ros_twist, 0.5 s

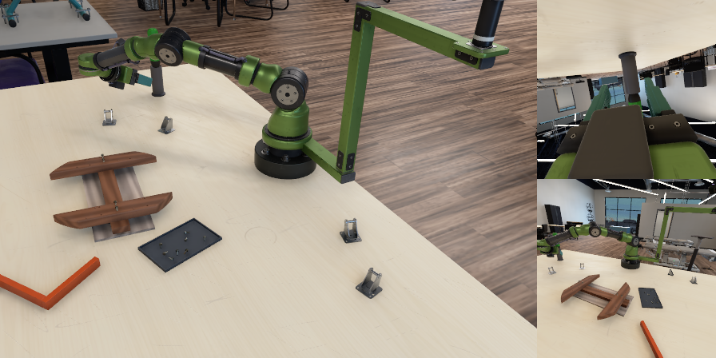R 241 -541 86, -73 -48 -48, 55 -83 -1, 62. Camera 602 977 674, -42 -74 -54, -88 47 3

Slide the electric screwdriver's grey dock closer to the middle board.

twist: {linear: {x: -0.082, y: -0.073, z: -0.049}, angular: {x: 0.02, y: -0.03, z: -0.10}}
gripper: {position: 0.062}
